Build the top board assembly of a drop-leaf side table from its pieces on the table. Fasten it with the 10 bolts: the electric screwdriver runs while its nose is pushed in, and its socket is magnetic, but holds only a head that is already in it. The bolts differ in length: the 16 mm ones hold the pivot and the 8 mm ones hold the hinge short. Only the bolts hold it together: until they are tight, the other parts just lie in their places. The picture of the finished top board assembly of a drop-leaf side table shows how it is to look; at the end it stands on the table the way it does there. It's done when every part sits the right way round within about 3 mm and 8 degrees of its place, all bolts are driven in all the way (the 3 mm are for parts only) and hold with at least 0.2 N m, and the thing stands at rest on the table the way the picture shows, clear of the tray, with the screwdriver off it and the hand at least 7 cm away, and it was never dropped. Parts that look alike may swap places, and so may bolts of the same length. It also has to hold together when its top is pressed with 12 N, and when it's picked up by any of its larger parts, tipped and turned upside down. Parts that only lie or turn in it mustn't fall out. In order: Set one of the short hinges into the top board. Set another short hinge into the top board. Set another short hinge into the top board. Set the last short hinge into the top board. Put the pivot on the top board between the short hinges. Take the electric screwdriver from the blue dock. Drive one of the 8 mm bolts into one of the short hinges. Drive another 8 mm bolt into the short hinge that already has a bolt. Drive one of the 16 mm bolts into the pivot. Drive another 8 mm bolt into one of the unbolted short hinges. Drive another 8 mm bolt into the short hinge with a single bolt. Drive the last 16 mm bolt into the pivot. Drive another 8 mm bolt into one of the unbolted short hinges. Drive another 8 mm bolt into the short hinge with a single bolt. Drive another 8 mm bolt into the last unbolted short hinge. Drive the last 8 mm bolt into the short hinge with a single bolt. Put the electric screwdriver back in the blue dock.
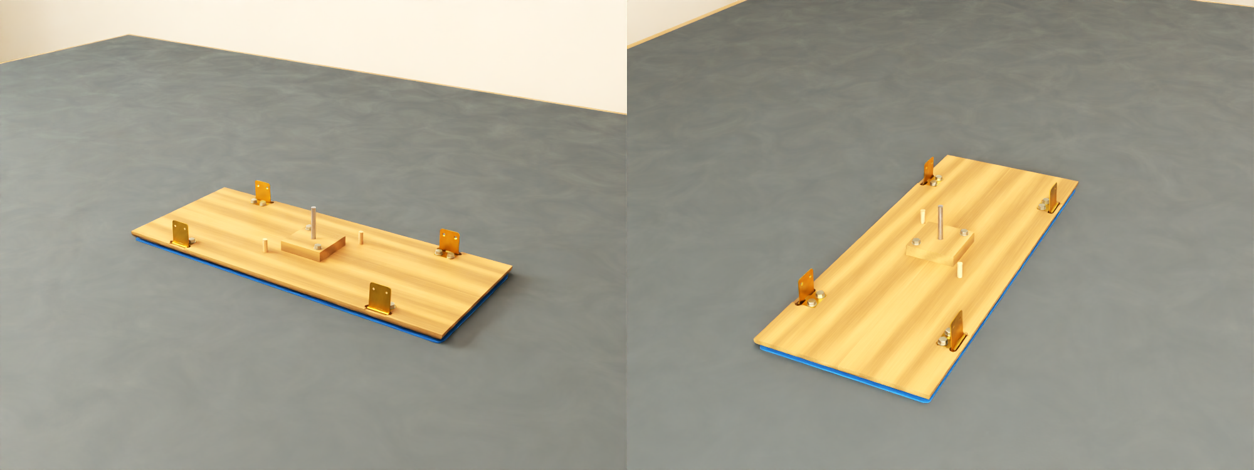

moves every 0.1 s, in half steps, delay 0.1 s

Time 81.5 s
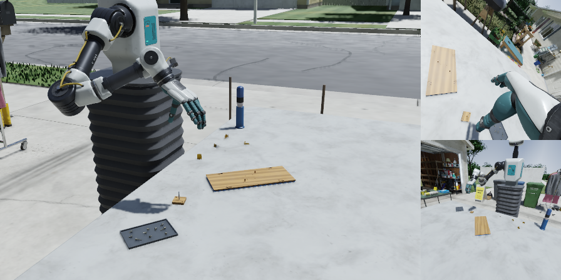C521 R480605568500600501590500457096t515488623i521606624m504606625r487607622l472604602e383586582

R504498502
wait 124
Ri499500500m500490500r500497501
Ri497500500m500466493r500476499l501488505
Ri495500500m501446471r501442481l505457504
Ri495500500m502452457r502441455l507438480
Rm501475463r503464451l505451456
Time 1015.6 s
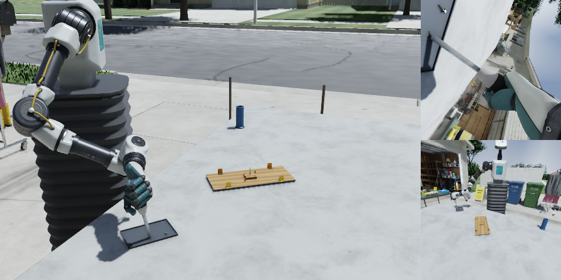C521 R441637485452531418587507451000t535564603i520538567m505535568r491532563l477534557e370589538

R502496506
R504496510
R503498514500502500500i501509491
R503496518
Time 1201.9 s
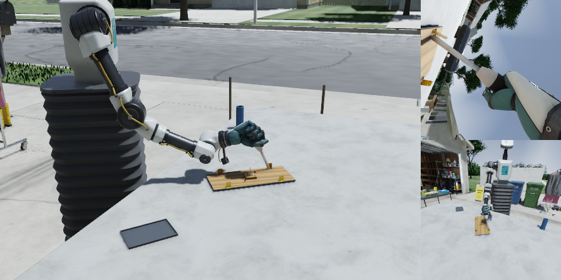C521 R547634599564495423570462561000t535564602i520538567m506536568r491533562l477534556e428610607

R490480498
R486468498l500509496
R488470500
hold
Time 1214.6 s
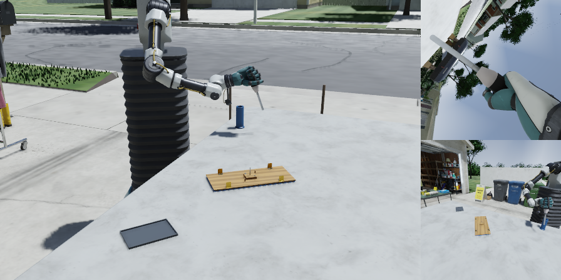C521 R557604720563482425573481566000t535564602i520538567m506536567r491533562l477535556e433592730

R489486522500490510500
R485482535499482514500
R482480545499476518500
R478478551499474522500
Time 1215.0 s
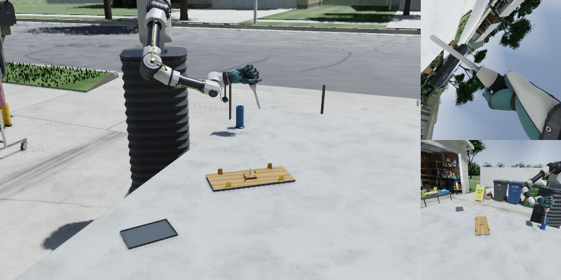C521 R555602726572486432567487573000t535564602i520538567m506536567r491533562l477535556e430585723

R476476551499472524500
R476476551497472524500
R480480549497474522500
R484486545499478520500
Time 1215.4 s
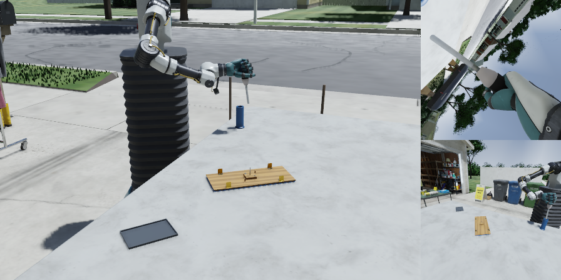C521 R550599736585498447553498585000t535564602i520538567m506536567r491533562l477535556e431564711

R489494538499482516500
R495508524500490510500
R500514510
R500510502
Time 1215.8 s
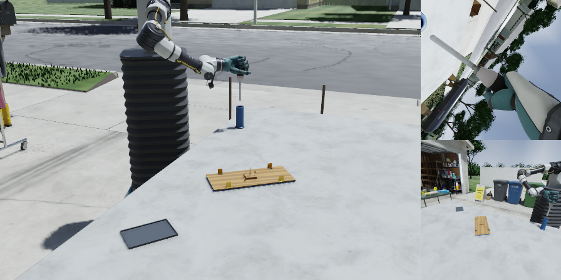C521 R549600743590506457543503590000t535564602i520538567m506536567r491533562l477535556e434558709

hold
hold
hold
hold
hold
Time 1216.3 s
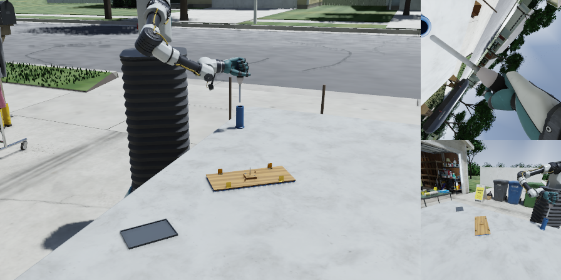C521 R548601743590506457543503590000t535564602i520538567m506536567r491533562l477535556e433559709

Ri500510493
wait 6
Ri501509492
hold
hold
R502498504
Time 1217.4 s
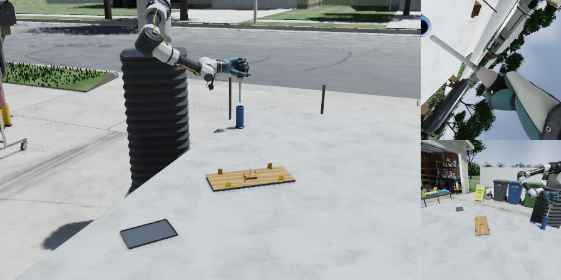C521 R548601743590506457543503590000t535564602i520538567m506536567r491533562l477535556e433559709

R500502504
R498506502
R498510502
R500510502
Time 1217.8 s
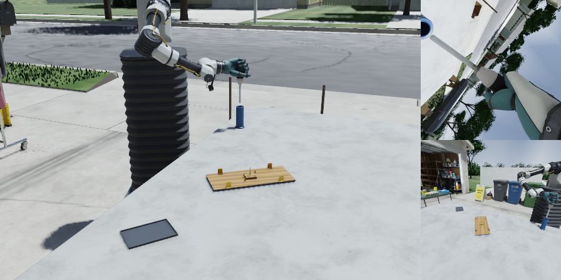C521 R548602743590505457543503590000t535564602i520538567m506536567r491533562l477535556e432561710

R500508504
R500506504
R498508504
R498508504
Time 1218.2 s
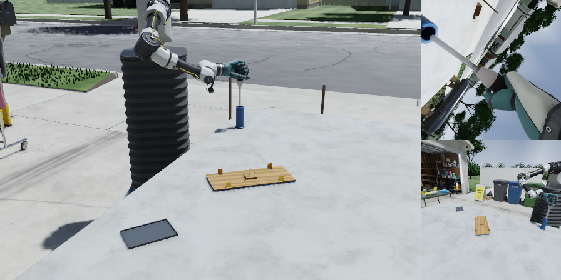C521 R548605743590505457543503590000t535564602i520538567m506536567r491533562l477535556e431565712

R500508504
R500508502
R500510502500500504500
R500508502i501509492
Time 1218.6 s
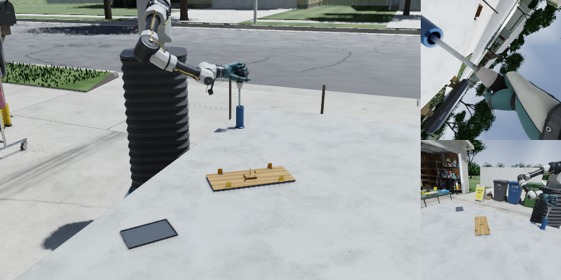C521 R548608743590506457543504590000t535564602i520538567m506536567r491533562l477535556e430567713

hold
hold
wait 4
R500498504
R500504504
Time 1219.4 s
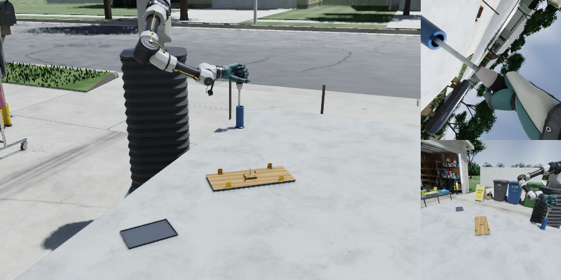C521 R548608743590507457543504590000t535564602i520538567m506536567r491533562l477535556e430568713

R500514502502500500500
R502528502
R502540504
R500548504
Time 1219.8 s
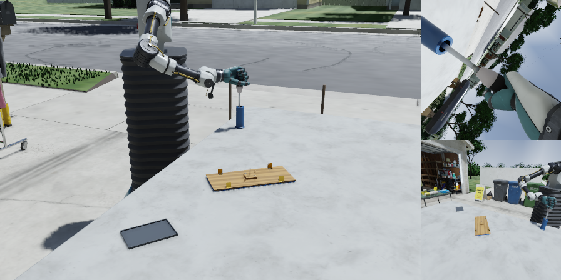C521 R548614743590506457543503590000t535564602i520538567m506536567r491533562l477535556e428575717

R500550502
R500548502
R502540504
R500532504
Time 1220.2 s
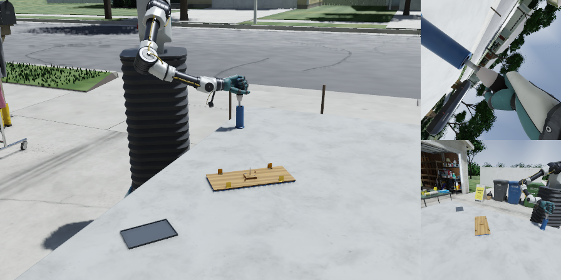C521 R548625743590506457543503590000t535564602i520538567m506536567r491533562l477535556e427583722

R500522502
R498510502
hold
hold
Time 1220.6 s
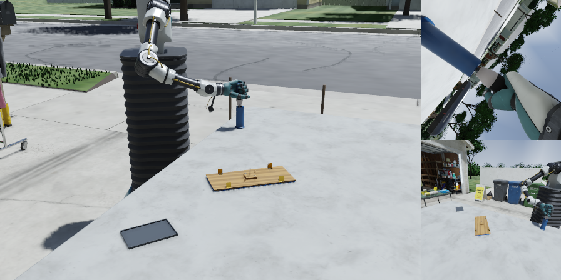C521 R548629743590506457543503590000t535564602i520538567m506536567r491533562l477535556e427585724

R500496502
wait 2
R502500502
R504506502
R502510504
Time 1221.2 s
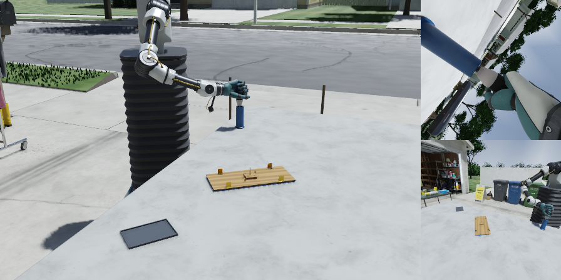C521 R548630743590506457543503590000t535564602i520538567m506536567r491533562l477535556e427586725

R500510508m499509494
R496508508
R492508502r500509487
R490508498
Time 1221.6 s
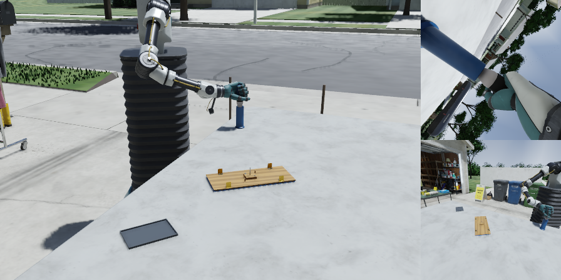C521 R548632744590506457543503590000t535564602i520538567m505536568r491533562l477535556e427587726

R496504494m500509494
R500502496
R502502504
R500502506
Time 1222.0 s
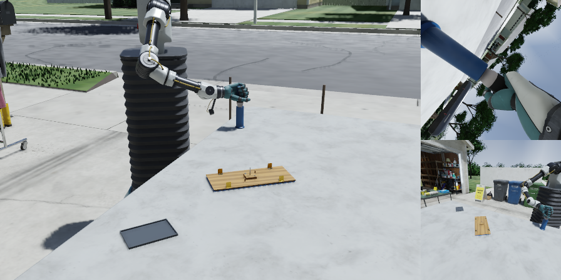C521 R549633743590506457543503590000t535564602i520538567m505536568r491533562l477535556e428588727

R496500506r499509487
R494500504
hold
R494498502
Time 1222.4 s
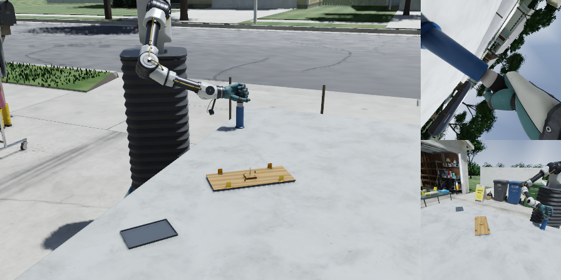C521 R549633743590506457543503590000t535564602i520538567m505536568r491533562l477535556e427588726

hold
Ri501509491m500509494
hold
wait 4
R496500504498500502500t499501500i500502499m500502499r499504497l500503498
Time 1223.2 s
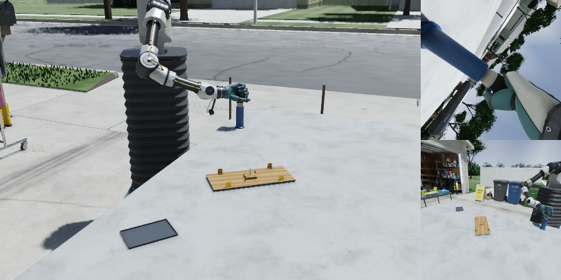C521 R549632743590506457543503590000t535564602i520538567m505536568r491533562l477535556e427588727

Rt499492509i500497516m500499505r499503500l500502499
Rt496472520i501510544m500510533r499501517l501499507
R496500500t491445521i502544557m499536551r498524548l501505533
R498500500500498500500t484444512i502564540m497568546r496558555l497534550
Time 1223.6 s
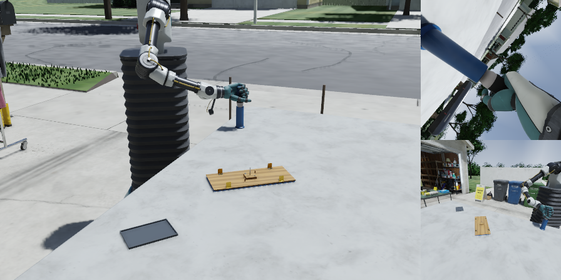C521 R548633744590506456544503590000t532536623i521549614m505545602r490535587l475531569e427588727

Rt485457502i500554511m499558523r497569536l497567536
R500500500t489474496i499528497m501528504r500544510l496563511
Ri499511497m501512499r501516499l498538493
Rr501509498l500513495
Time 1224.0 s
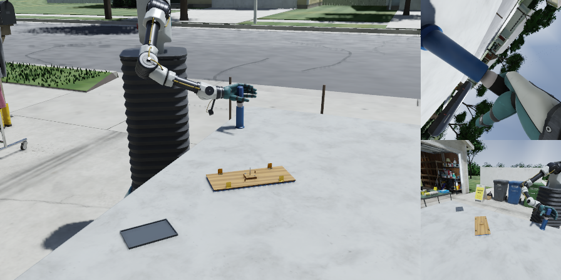C521 R548633744590506457543503590096t516490624i521604624m504601625r488599623l472601604e427588727

Ri500501500
Rr500505499
R496496504i500501500
R484496509
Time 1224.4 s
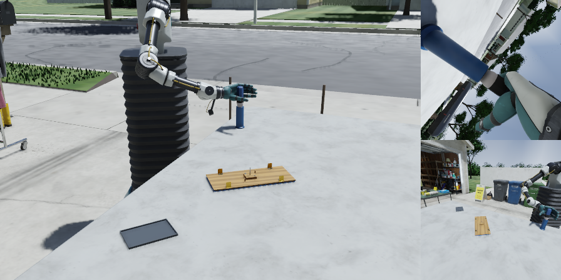C521 R548633744590506457543503590096t515488623i521606624m504606625r488606622l472604602e427588726

R469496517
R457494522i500499500
R451494526
R449496528
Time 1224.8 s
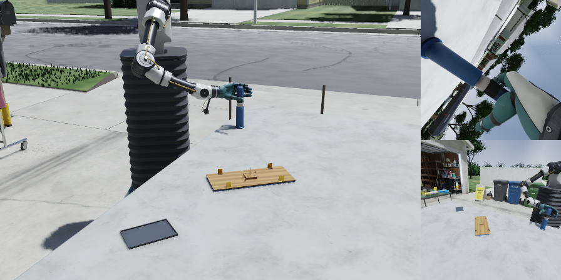C521 R539632747590506457543503590096t515488623i521605624m504606625r488606622l472604602e421586726

R447498528
R449496528
R455496524
R463498519
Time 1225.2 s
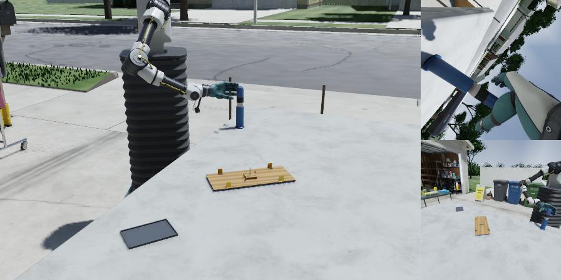C521 R529632753590506457543503590096t515488623i521605624m504606625r488606622l472604602e414583726

R476498513
R490496508
hold
hold
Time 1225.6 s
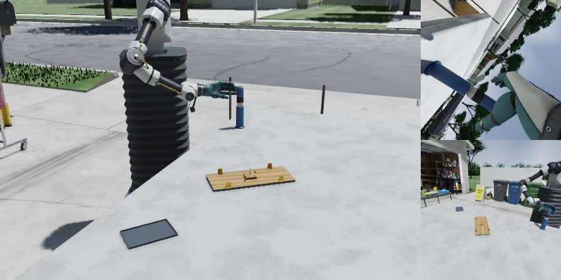C521 R525632754590506457543503590096t515488623i521605624m504606625r488606622l472604602e411583727

hold
hold
hold
hold
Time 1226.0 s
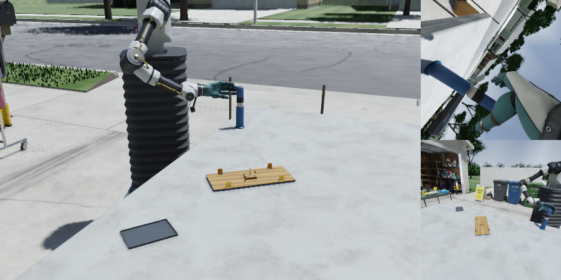C521 R525632754590506457543503590096t515488623i521605624m504606625r488606622l472604602e411583727

hold
hold
hold
hold
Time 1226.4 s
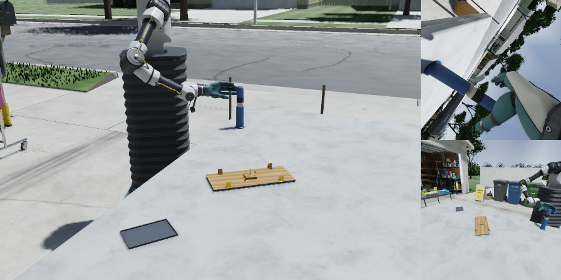C521 R525632754590506457543503590096t515488623i521605624m504606625r488606622l472604602e411583727

done
